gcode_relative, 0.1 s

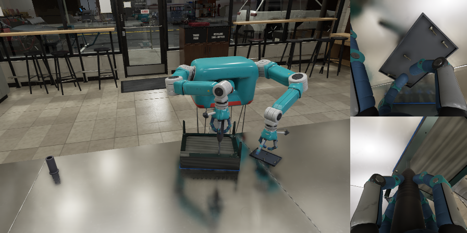R 562 -196 228, -1 2 -100, -88 47 2, 25, tips 0 -19 122, 19 0 122, 0 20 122, -19 0 122. L 513 103 48, 0 0 -100, 86 50 0, 8, tips 0 11 111, 96 0 108, 0 -10 111, -96 0 109. Base. Camera 1484 -544 793, -89 12 -45, 15 99 -3

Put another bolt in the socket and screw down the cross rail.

T1 G91 G1 X0.0 Y0.0 Z0.0 A0.0 B0.0 C0.0 S10.2
T2 G91 G1 X0.0 Y0.0 Z0.0 A0.0 B0.0 C0.0 S7.5
